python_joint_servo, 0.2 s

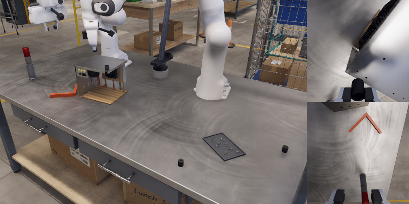R joints 6 -28 -8 147 -4 61 90, 450 -379 1091, 0 0 -100, 100 1 0, 38. L joints 57 17 6 110 -2 53 19, 344 -187 997, 0 0 -100, 71 70 0, 19. Camera 1266 853 1408, -71 -51 -48, -58 81 0
right.servo_j([0.104, -0.487, -0.144, 2.560, -0.074, 1.067, 1.579])
right.gripper.move(0.038)
left.servo_j([0.993, 0.301, 0.105, 1.923, -0.032, 0.919, 0.325])
left.gripper.move(0.019)

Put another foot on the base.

left.servo_j([0.993, 0.316, 0.107, 1.941, -0.035, 0.888, 0.328])
left.gripper.move(0.000)
